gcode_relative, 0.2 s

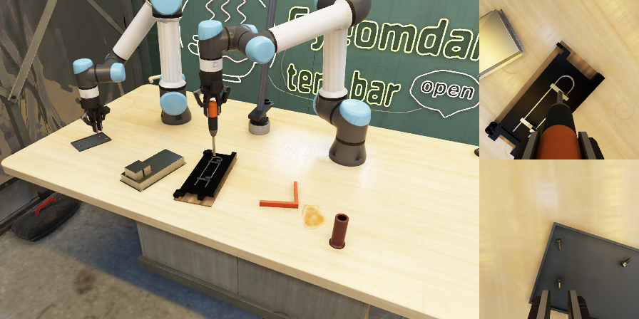R 367 -631 55, 0 0 -100, 100 -7 0, 16. L 375 -31 260, 0 -2 -100, -76 64 -1, 35. Camera 1407 564 811, -76 -36 -54, -43 90 0

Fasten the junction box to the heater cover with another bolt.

T1 G91 G1 X-0.2 Y-0.7 Z-2.6 A0.0 B0.0 C0.0 S11.0
T2 G91 G1 X0.5 Y0.3 Z-2.7 A0.0 B0.0 C0.0 S25.0
